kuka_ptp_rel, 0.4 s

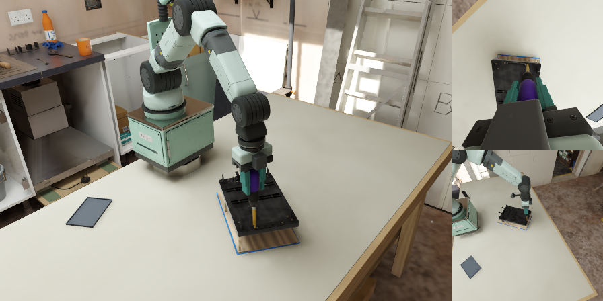R joints 15 43 -3 86 5 50 1, 535 -186 224, 3 1 -100, -35 -94 -2, 34. Camera 1074 -874 838, -59 64 -50, 75 66 -3

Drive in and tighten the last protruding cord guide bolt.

PTP_REL {A1 -1.10, A2 0.45, A3 -0.63, A4 -0.70, A5 -0.83, A6 0.68, A7 1.25}
GRIP(0.0)
